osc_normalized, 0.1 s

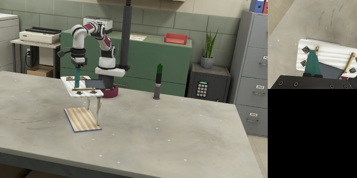R 536 4 226, -1 -1 -100, -78 -62 1, 0. Camera 1778 473 669, -94 -15 -32, -19 98 9

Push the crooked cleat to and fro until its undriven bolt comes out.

[0.006, -0.003, -0.025, 0.000, 0.000, 0.000, 0.99]
